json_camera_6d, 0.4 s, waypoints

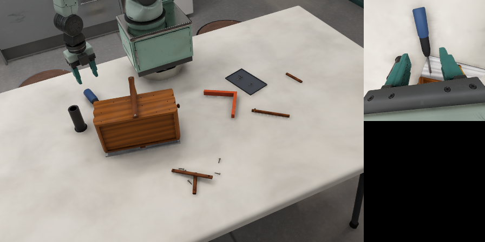R -358 -169 1307, 8 70 71, 80 -47 38, 56. Camera 920, -8 -71 -70
{"arm": {"position": [-0.358, -0.169, 1.307], "rotation": [-0.594, -0.534, 0.601, 0.800, -0.467, 0.375], "gripper": 0.056}}

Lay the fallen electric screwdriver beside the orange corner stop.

{"arm": {"position": [-0.362, -0.110, 1.389], "rotation": [-0.501, -0.188, 0.845, 0.804, -0.461, 0.375], "gripper": 0.056}}
